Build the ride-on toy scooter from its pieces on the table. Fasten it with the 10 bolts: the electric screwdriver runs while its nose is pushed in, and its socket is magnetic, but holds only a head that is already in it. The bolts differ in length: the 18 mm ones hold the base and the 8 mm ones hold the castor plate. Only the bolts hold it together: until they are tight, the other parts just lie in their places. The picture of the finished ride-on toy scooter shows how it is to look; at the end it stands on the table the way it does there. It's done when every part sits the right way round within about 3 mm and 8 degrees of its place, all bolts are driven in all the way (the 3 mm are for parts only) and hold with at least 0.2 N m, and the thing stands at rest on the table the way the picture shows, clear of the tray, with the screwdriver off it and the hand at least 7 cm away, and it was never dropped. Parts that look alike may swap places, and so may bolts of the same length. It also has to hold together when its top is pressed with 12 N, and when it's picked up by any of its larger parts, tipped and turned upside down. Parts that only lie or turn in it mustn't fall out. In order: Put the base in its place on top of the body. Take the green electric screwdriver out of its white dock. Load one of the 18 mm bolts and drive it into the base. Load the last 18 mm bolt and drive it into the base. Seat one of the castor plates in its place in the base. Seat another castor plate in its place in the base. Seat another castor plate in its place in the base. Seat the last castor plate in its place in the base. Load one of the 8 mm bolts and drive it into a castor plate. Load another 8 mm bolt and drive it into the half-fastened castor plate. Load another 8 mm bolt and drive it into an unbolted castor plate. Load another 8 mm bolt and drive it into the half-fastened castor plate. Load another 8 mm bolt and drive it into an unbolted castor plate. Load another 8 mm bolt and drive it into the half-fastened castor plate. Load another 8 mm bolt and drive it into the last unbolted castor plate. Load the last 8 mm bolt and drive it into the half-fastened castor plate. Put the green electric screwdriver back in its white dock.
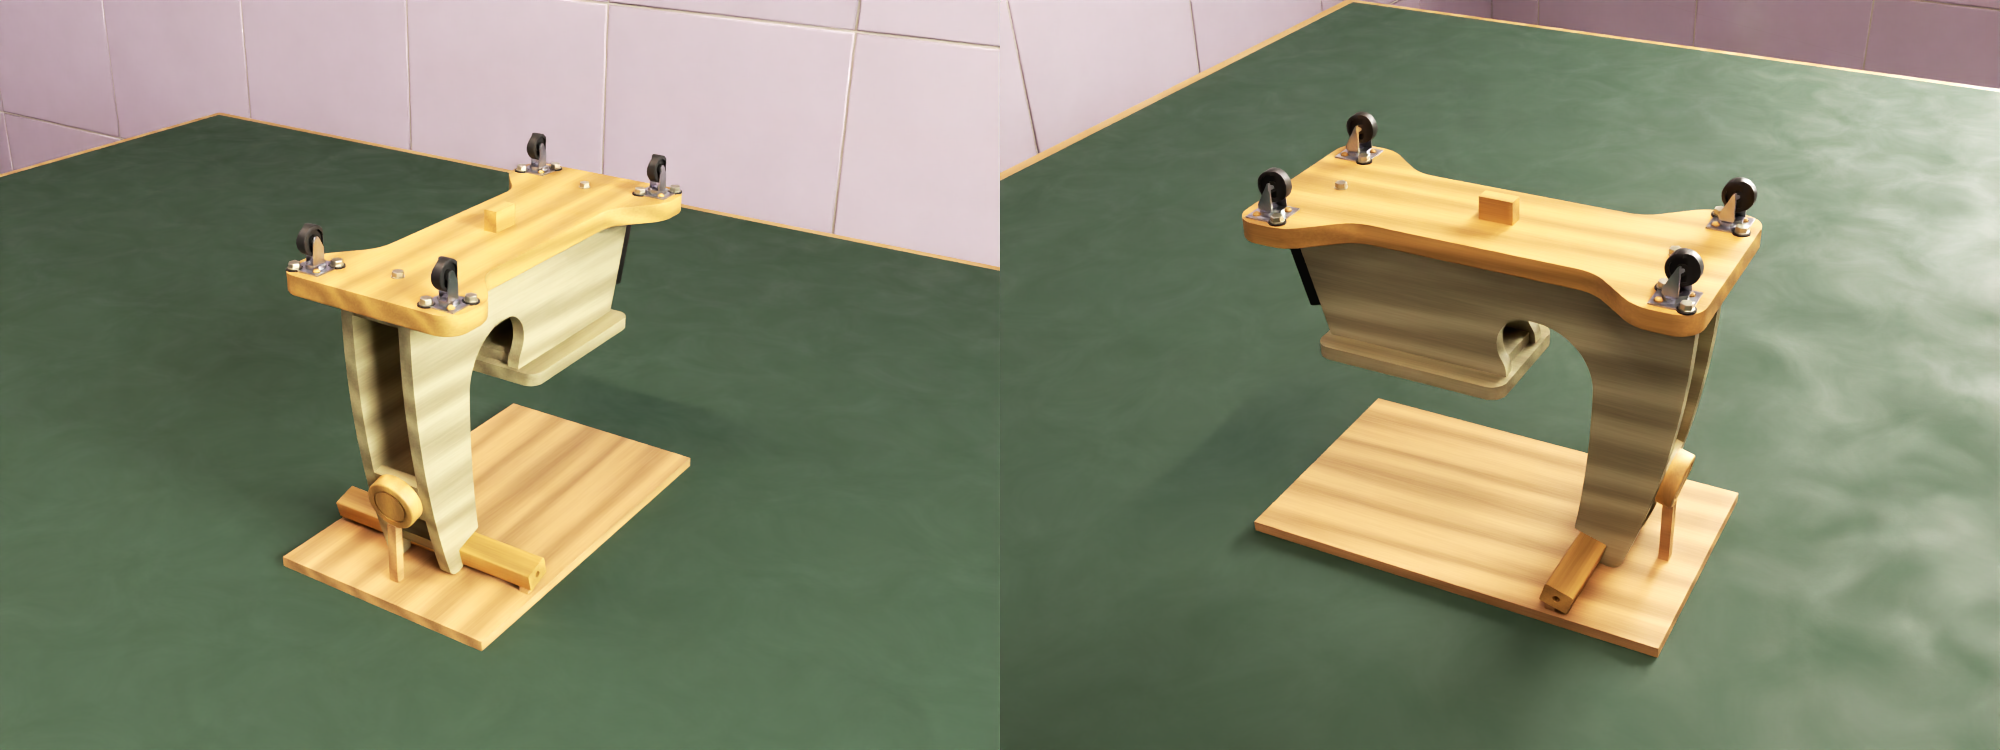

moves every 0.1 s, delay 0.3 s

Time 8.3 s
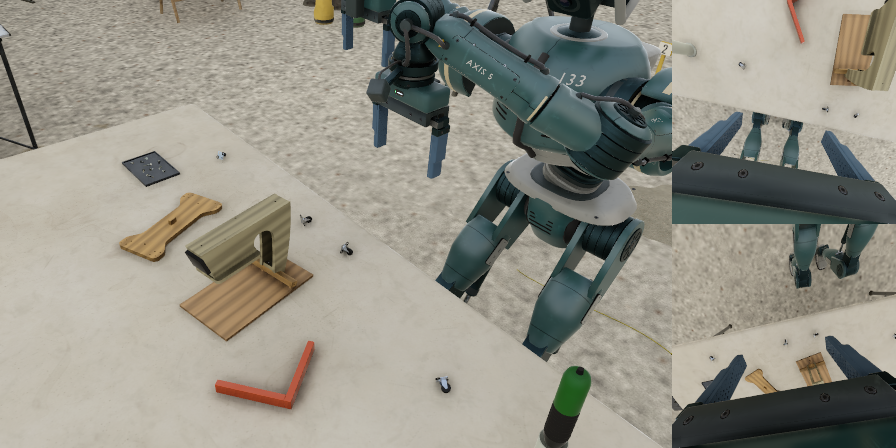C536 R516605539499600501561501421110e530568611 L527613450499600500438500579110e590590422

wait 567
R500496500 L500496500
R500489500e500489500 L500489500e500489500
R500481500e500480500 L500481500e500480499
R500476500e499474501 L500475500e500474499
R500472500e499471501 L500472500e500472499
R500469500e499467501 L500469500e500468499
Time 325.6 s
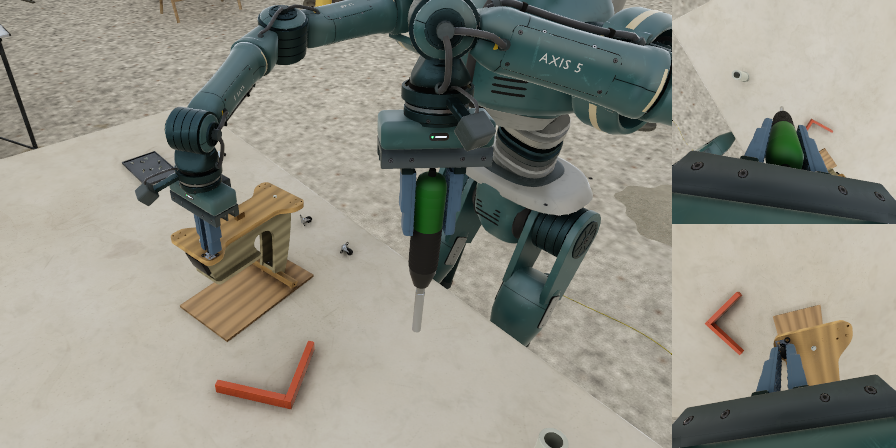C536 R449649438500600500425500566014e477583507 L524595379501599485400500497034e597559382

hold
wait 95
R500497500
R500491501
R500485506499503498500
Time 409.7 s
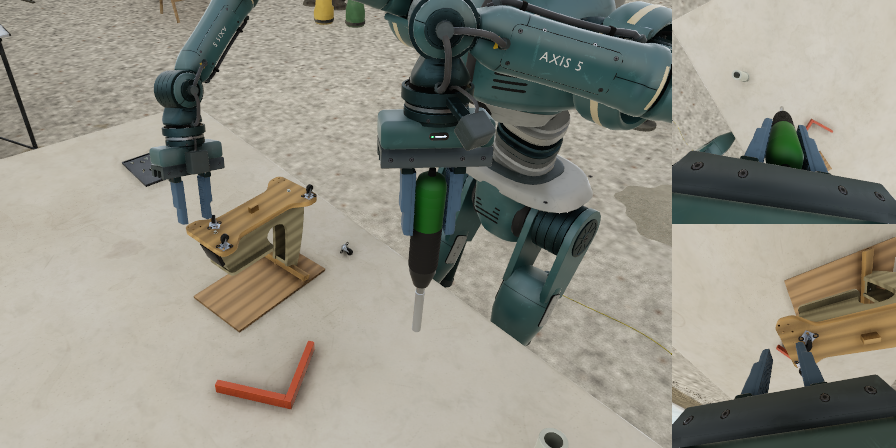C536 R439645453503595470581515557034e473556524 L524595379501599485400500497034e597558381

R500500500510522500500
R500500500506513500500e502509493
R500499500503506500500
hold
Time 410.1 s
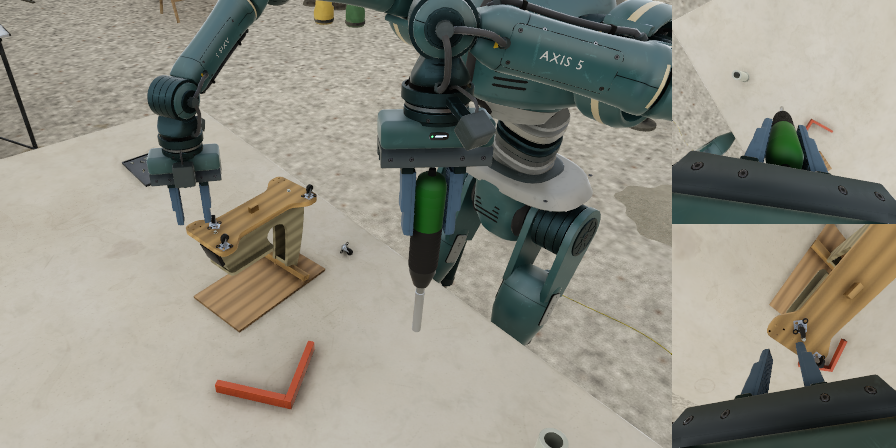C536 R439645452500600494599501511034e476560513 L524595379501599485400500497034e597558381

hold
hold
hold
hold
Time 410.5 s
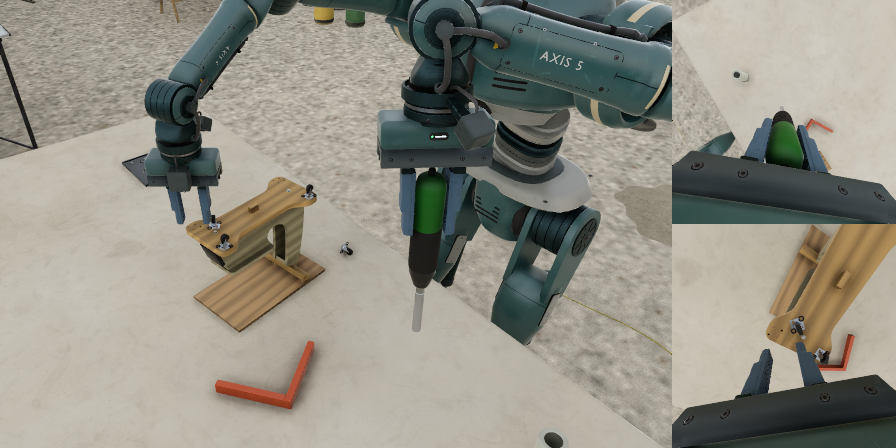C536 R439645452500600500600500499034e476562511 L524595379501599485400500497034e597558381

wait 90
R502500502
R506499505e497495509
R509498509500498500500
R512498511500497500500e493493519
R512499511500497500500
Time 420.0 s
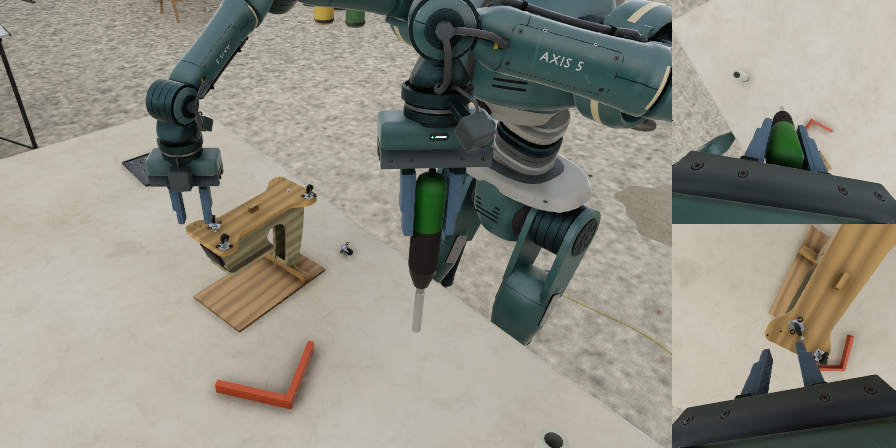C536 R440645453500600500600500499034e476562512 L524595379501599485400500497034e597558381

R510499509e495497515
R506500505
R503500502
hold
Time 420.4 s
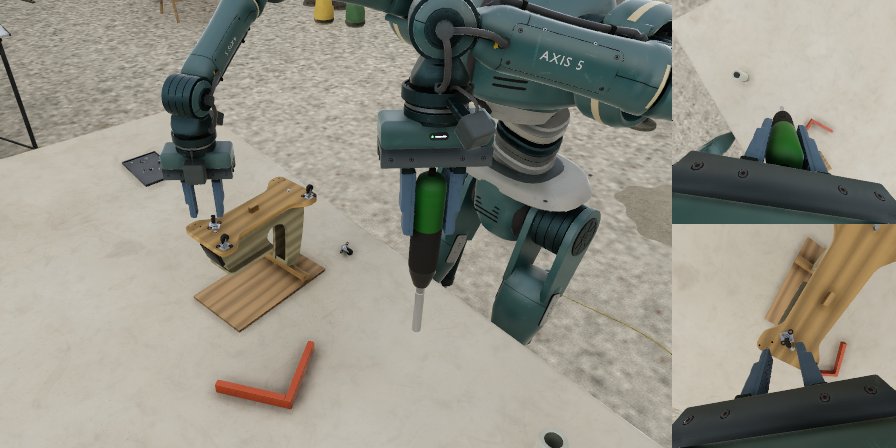C536 R444644457500600500600500502034e474559518 L524595379501599485400500497034e597558381

hold
hold
hold
hold
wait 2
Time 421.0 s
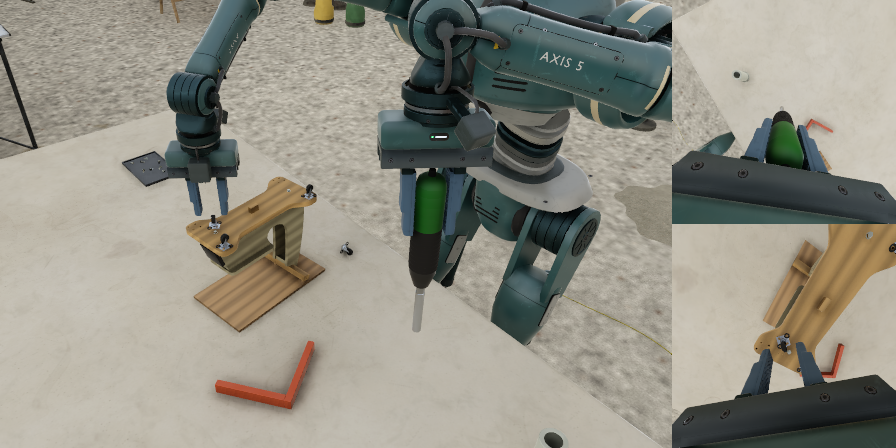C536 R446644458500600500600500502034e473558521 L524595379501599485400500497034e597558381

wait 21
R500501500
R500504500500499500500
R500507499e497508502
R501509499500499500500
R501510499500499500500
R501508499
R500505499
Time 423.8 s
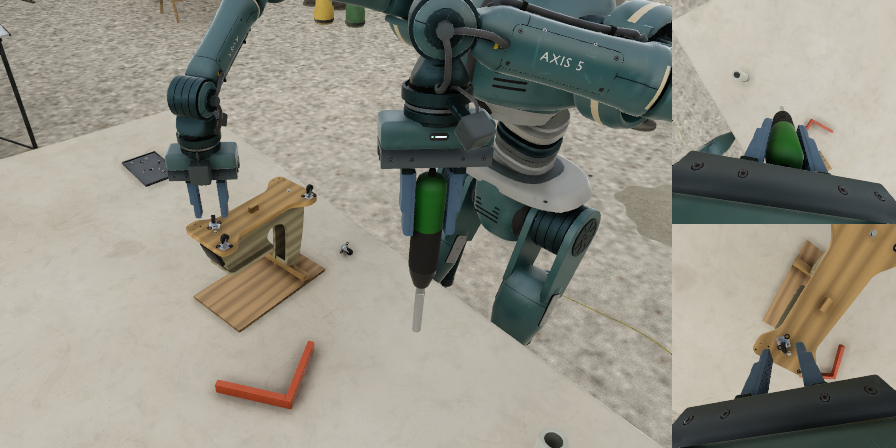C536 R446646457500600500600500503034e472561521 L524595379501599485400500497034e597557381

hold
hold
hold
hold
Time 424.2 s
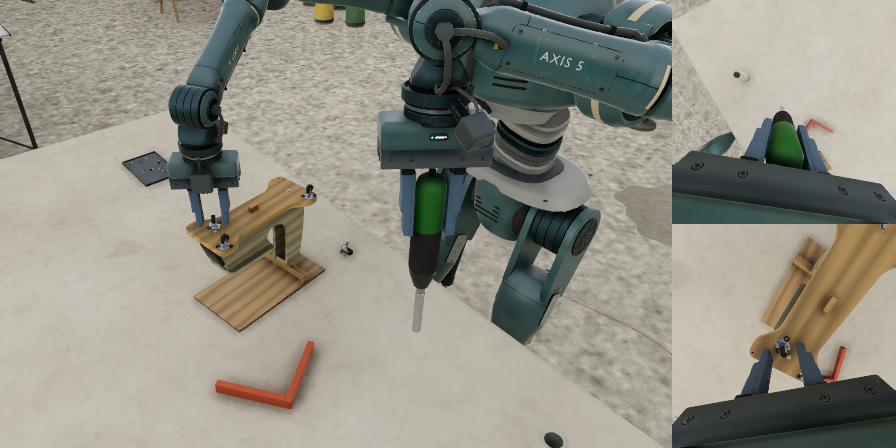C536 R446649457500600500600500504034e472562520 L524595379501599485400500497034e597558381

hold
hold
hold
hold
R500500500500500500466
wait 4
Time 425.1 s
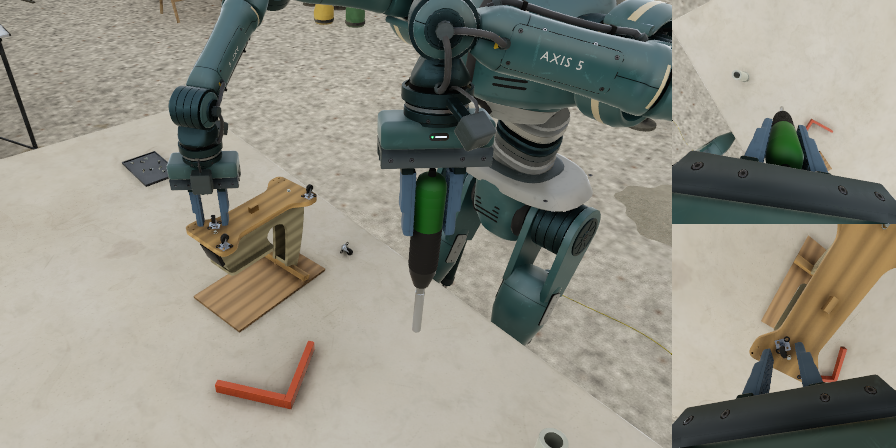C536 R446649457500600500600500504023e472563520 L524595379501599485400500497034e597558381

hold
hold
hold
hold
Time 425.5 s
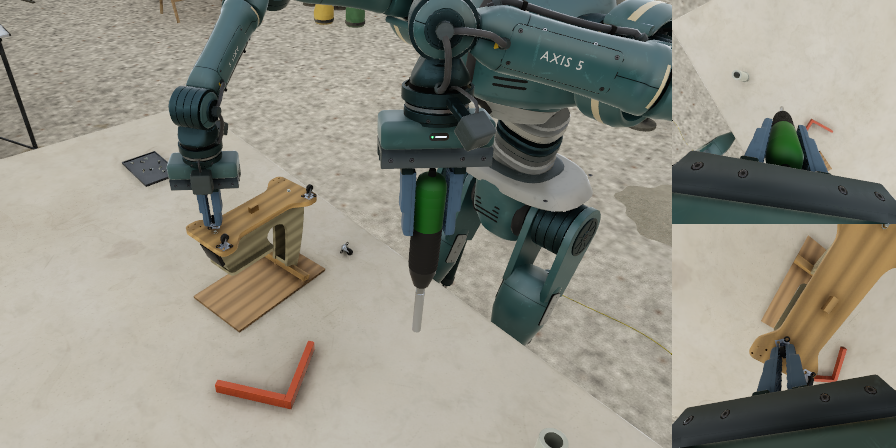C536 R446649457500600500600500504008e472563520 L524595379501599485400500497034e597558381

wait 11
R500500501500499500500
R500498501500494500500
R500495501500488500500e497503506
R499492501499478500500e495508510
R498491502500468500500
R496493502500461500500
R495495500500458500500
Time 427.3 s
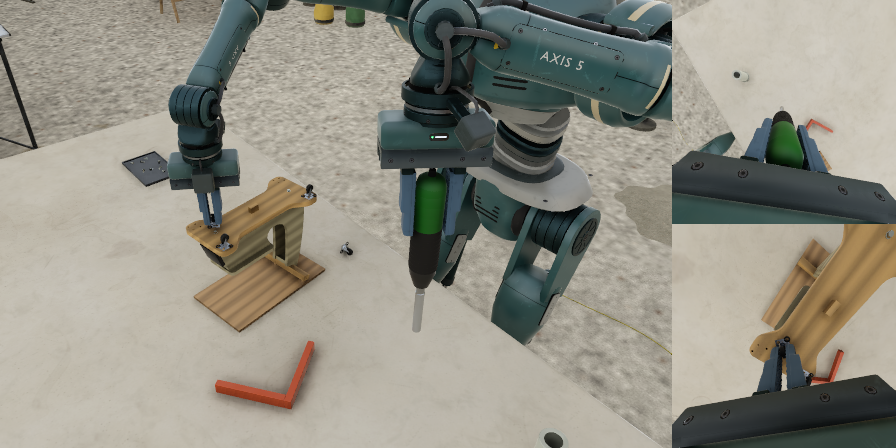C536 R446648457500600500599500513008e472563521 L524595379501599485400500497034e597557381

R495499501500456500500
R494500500500456500500
R494500501500456500500
R494499501499456500500
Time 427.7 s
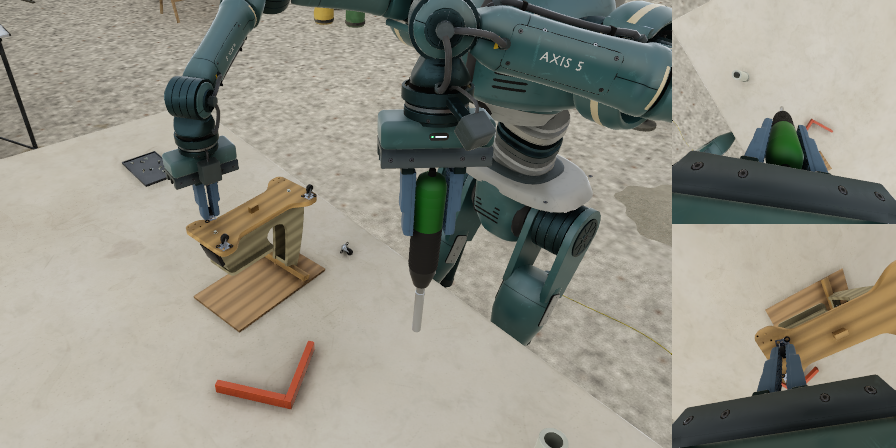C536 R444645457500600500578500562008e470565523 L524595379501599485400500497034e597558381

R494500501499456501500
R493500501500456501500
R493500501500456500500
R494500501500456500500
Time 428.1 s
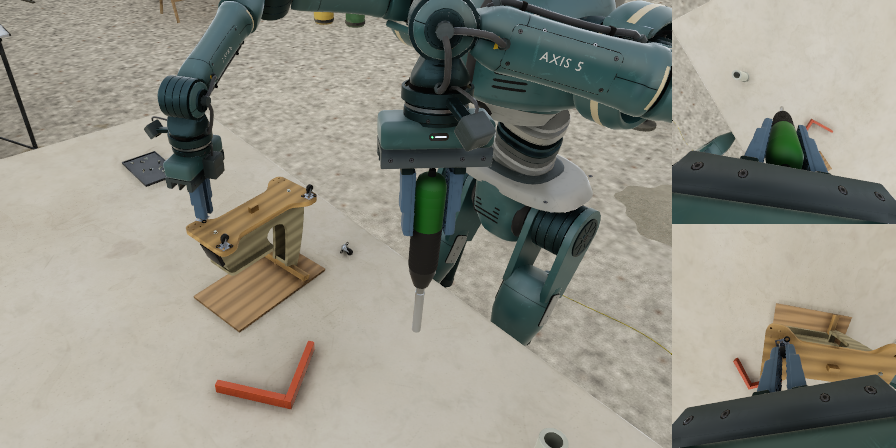C536 R442645457500600499525500597008e470568524 L524595379501599485400500497034e597558381

R495500502500459500500
R495500501500465500500
R497503500500475500500
R499504500500484500500
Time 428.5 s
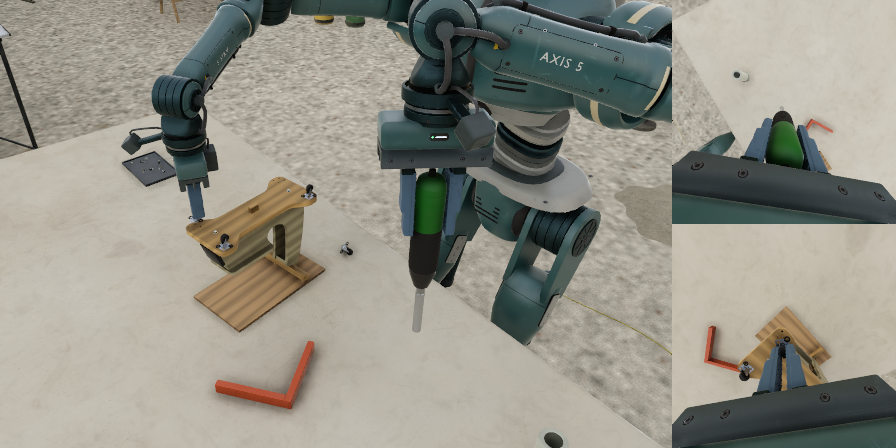C536 R440645458500600499461501592008e469571524 L524595379501599485400500497034e597558381

R500503500
R500500500499498500500
R500500500
hold
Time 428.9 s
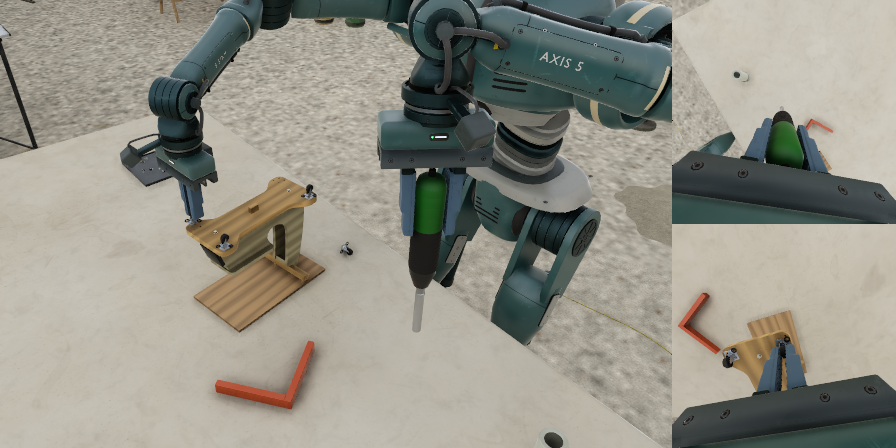C536 R438646458500600500429501570008e469573524 L524595379501599485400500497034e597558381

hold
hold
hold
hold
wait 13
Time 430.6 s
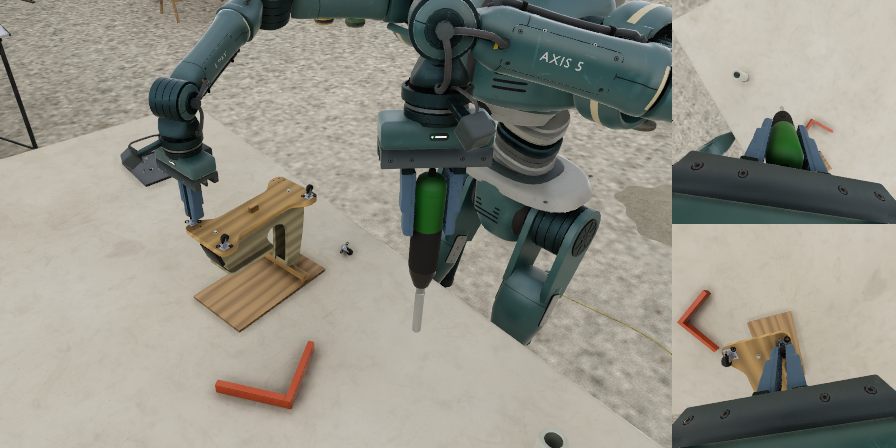C536 R438646458500600499428501569008e469573525 L524595379501599485400500497034e597558381

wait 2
R500500500
R500502500500499500500
R501504500500498500500
R501505500
R500504500
R500503501
R500502501
R500502501
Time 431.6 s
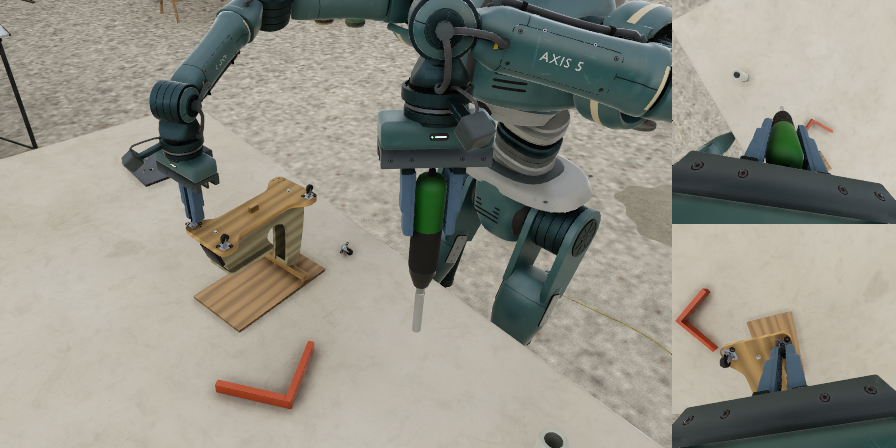C536 R439648458500600499426501568008e469574524 L524595379501599485400500497034e597558381

R501501500
hold
hold
hold
hold
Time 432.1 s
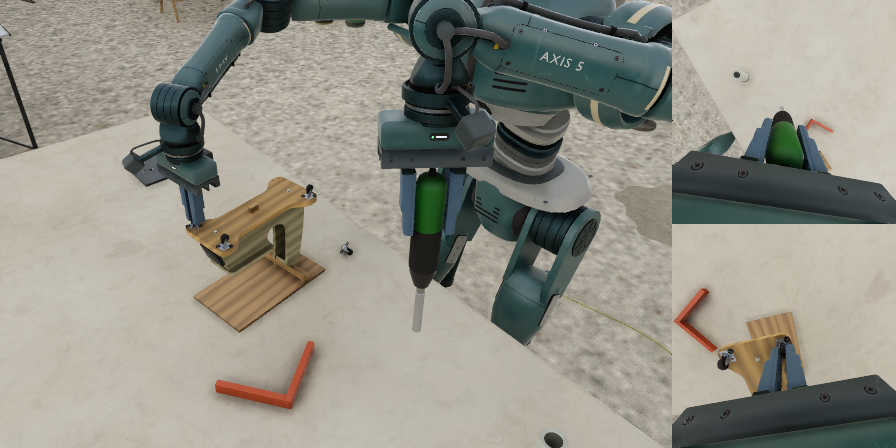C536 R439649458500600499426501568008e469574524 L524595379501599485400500497034e597558381

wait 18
R500501500500500500522
hold
hold
hold
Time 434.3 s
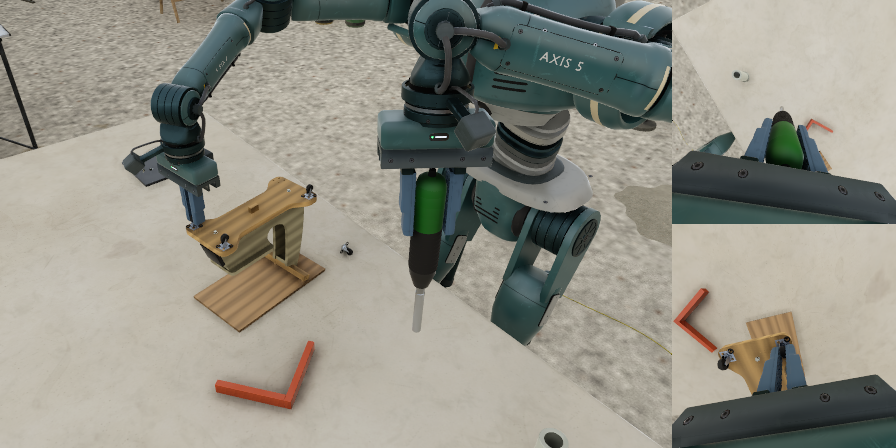C536 R439649458500600499426501568009e469574524 L524595379501599485400500497034e597558381

hold
hold
hold
hold
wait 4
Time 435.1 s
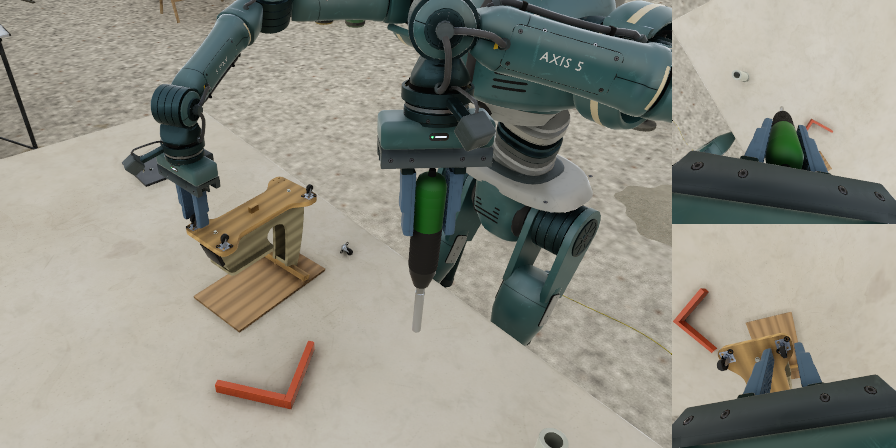C536 R439649458500600499426501568030e469574524 L524595379501599485400500497034e597558381

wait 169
R500499501
R500495500
R500489501500499500500
R502483508500495500500e498486509
R505481519501489500500
R508486533501484500500
R512496544500481500500
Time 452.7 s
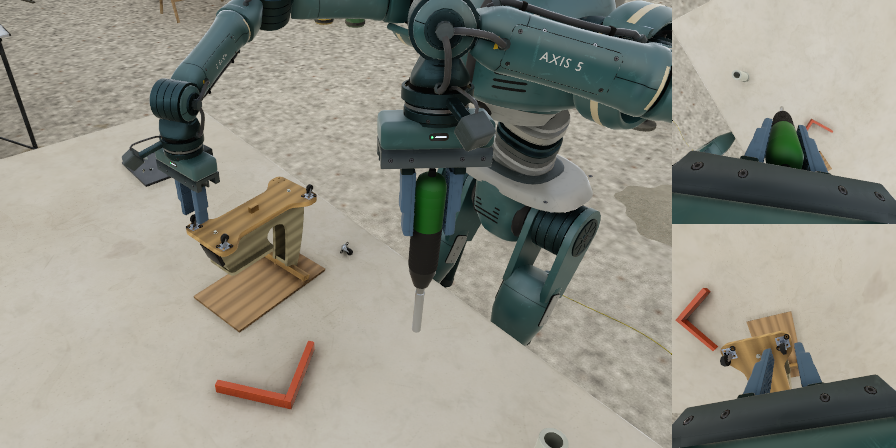C536 R439645459500600499424501565030e469571526 L524595379501599485400500497034e597558381

R514500550500479500500
R515500551500479500500
R514504550501479500500
R513512548501478499500
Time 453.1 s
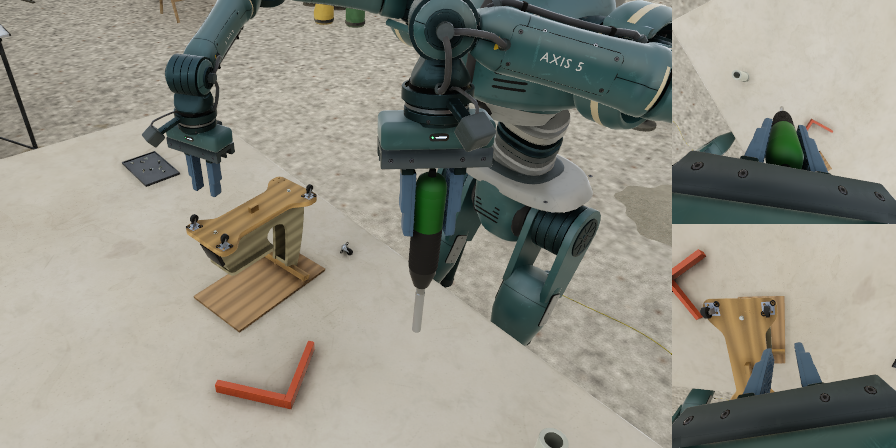C536 R443642473500600499412500547030e467567539 L524595379501599485400500497034e597558381

R512521545501477499500
R512528543501477500500
R510532537501479500500e507510528
R507532529500482499500
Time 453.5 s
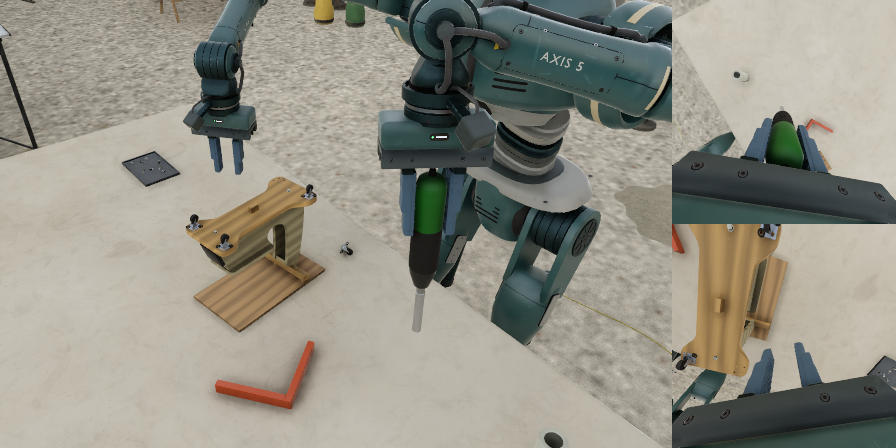C536 R450645494500600500401500516030e468567561 L524595379501599485400500497034e597558381

R504525520500487499500
R504517513501492500500
R503508506500496500500
R502502502500499500500
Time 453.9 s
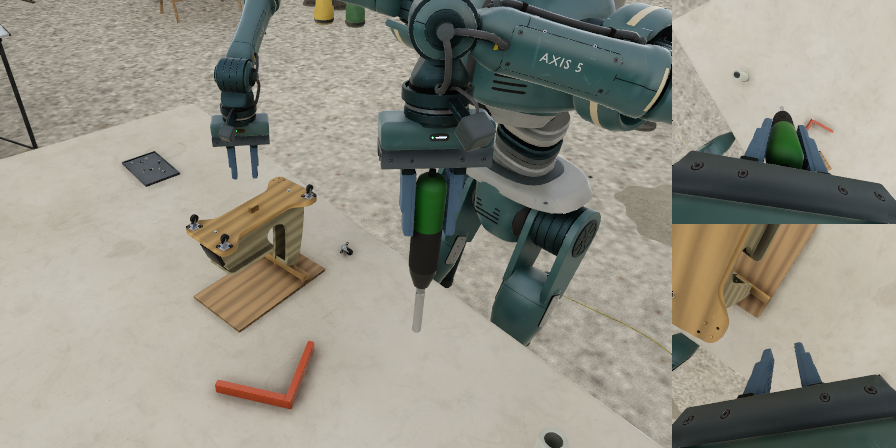C536 R454658508500600500401500487030e471572574 L524595379501599485400500497034e597559381

hold
R500500500
hold
hold
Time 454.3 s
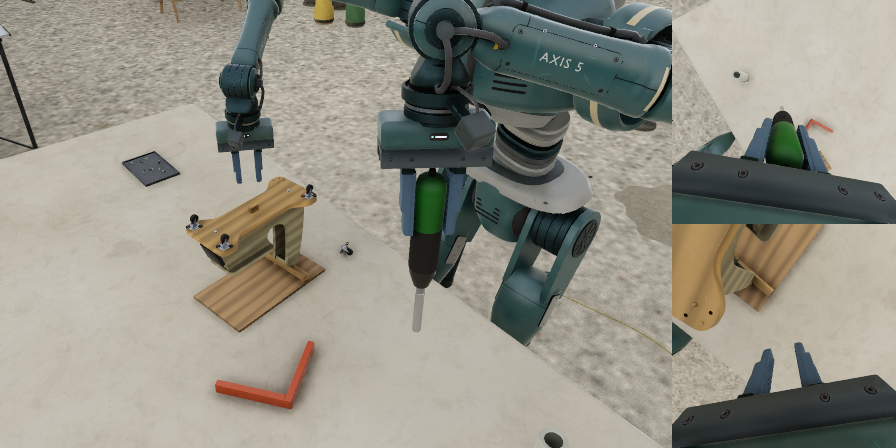C536 R455661511500600501402500482030e472574576 L524595379501599485400500497034e597559381

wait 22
R503499502500499500500
R507497505500498500504
R517497511500496500500e507508518
R528498518500494500500
R537500523500492500500
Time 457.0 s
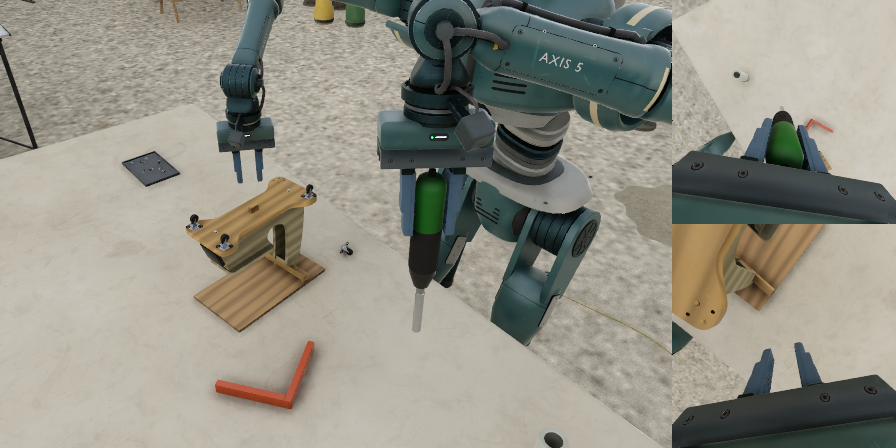C536 R456661512500600501402500480031e473574577 L524595379501599485400500497034e597559381

R542500524500491500500
R545501524500490500500
R546502522500489500500
R545506513501488500500e509510512
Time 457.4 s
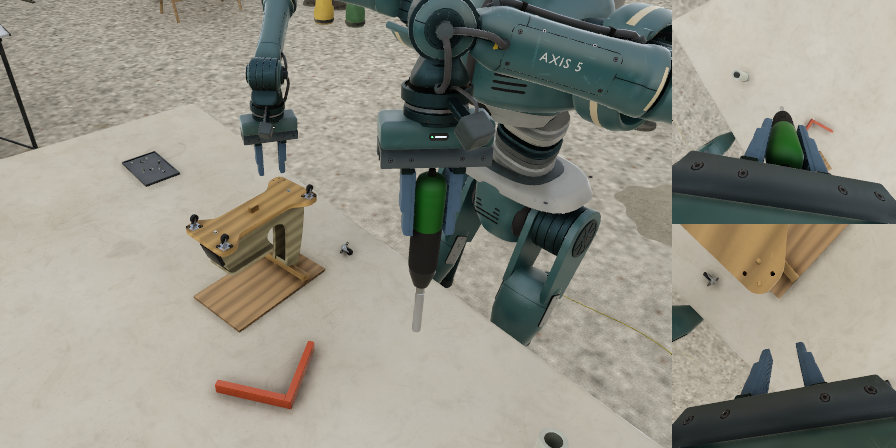C536 R469660519500600501404500471034e477577586 L524595379501599485400500497034e597559381

R543511500501487500500
R537516484501487499500
R530520470500488499504
R525523463500489500500
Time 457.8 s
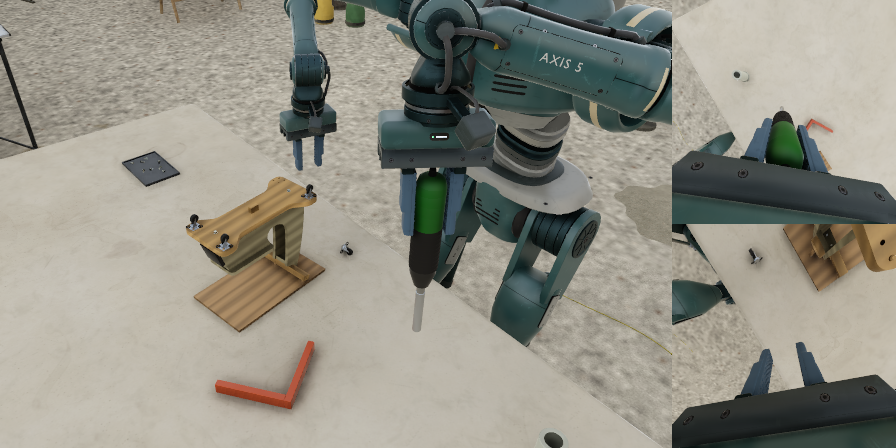C536 R488662525499600501410499456034e483580595 L524596379501599485400500497034e597559381

R523524461500490500500
R520523460500491500500
R518522459499491499500
R515524464499491499500
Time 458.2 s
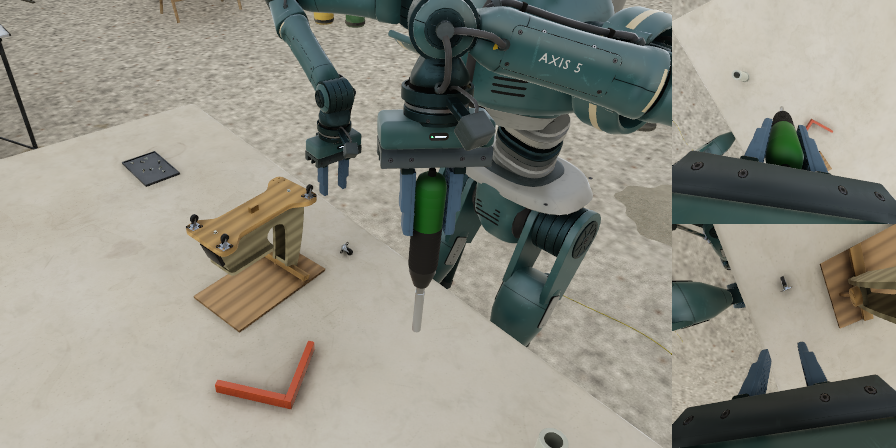C536 R500671512499600502420500441038e472583576 L524595379501599485400500497034e597559382

R512527473500492500500
R507524485500494500503
R502518495
R499511501
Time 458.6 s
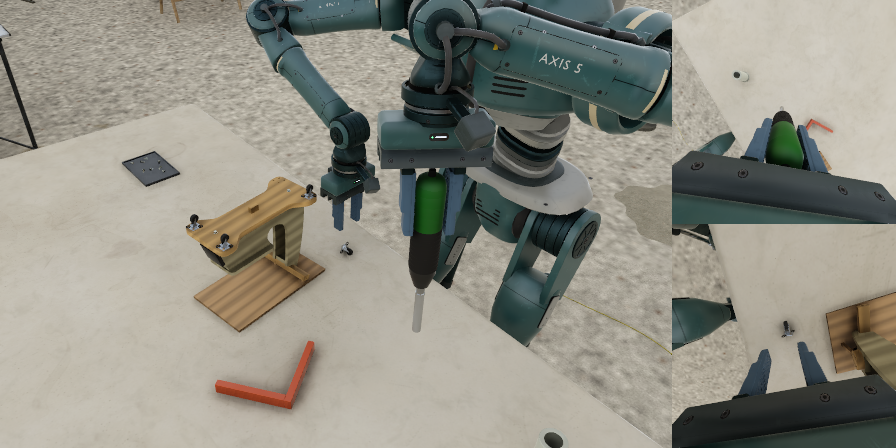C536 R507681496499600502428501431038e467592551 L524595379501599485400500497034e597559382

R499504501499500500495
hold
hold
R500500501500500500505
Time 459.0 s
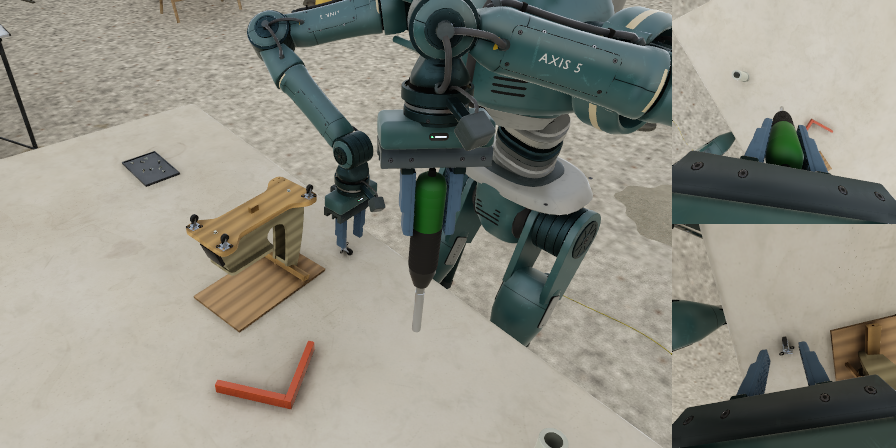C536 R508688494499600502431501428041e468597545 L524595379501599485400500497034e597559382

hold
hold
hold
hold
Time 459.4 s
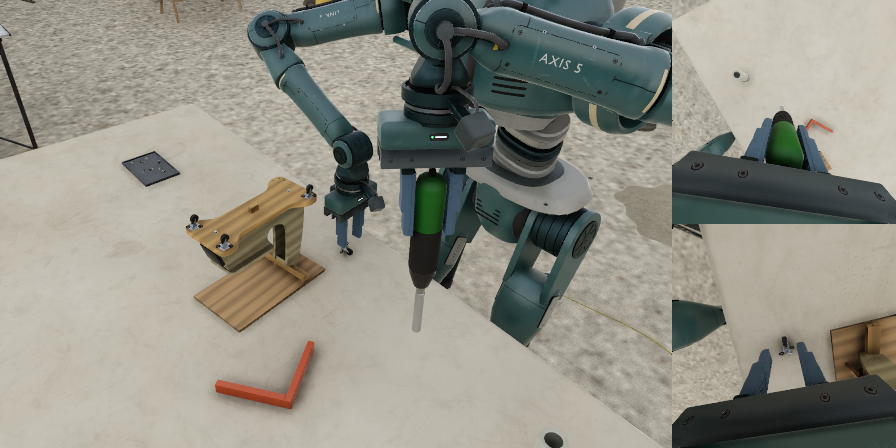C536 R508688494499600501431500428036e468597545 L524595379501599485400500497034e597559382

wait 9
R500502499500501500500
R499505498500502500500
R499506498499502500500
R499506499499501499500
R500506499499501499500
R500506500
